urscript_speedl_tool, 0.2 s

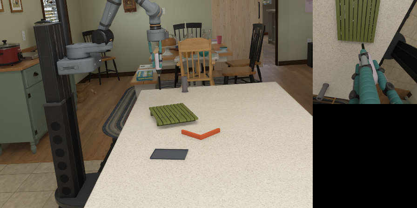R -19 348 2067, -1 100 0, -51 0 -86, 34. Base. Camera 631, -2 27 96, 100 8 0

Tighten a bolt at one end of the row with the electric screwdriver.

speedl(in_tool([0.000, 0.000, 0.000, 0.00, 0.00, 0.00]), a=5)
rq_move(255)
set_base([0.000, -0.036, 0.00])
